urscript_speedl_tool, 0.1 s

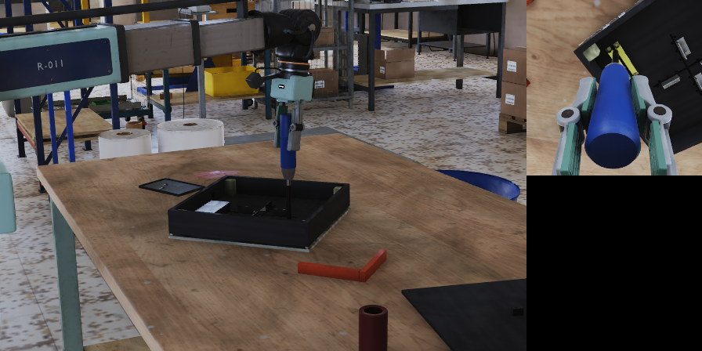R 38 369 1718, -11 99 -8, -61 0 80, 31. Base. Camera 583, -1 25 97, 100 2 0

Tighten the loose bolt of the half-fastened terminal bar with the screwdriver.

speedl(in_tool([-0.003, -0.002, 0.006, 0.00, 0.00, 0.00]), a=5)
rq_move(198)
set_base([0.000, 0.000, 0.00])
